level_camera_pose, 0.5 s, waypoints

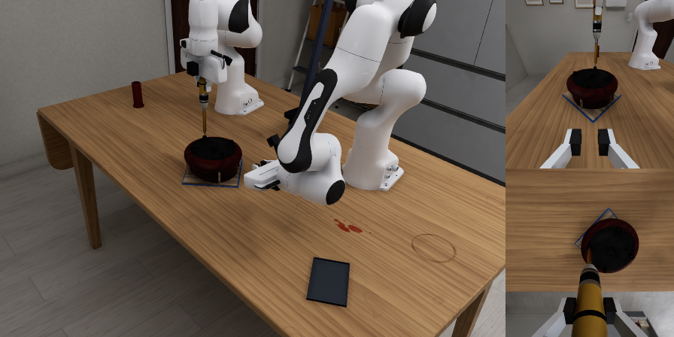R -142 572 1409, -2 100 -2, 66 0 -75, 29. L 44 715 1159, -65 19 74, 75 0 66, 18. Camera 859, 1 53 85, 100 -3 0
R464643602498600498566500425029 L511679540435519574575500566018

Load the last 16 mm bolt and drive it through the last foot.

R464644602498600498566500425000
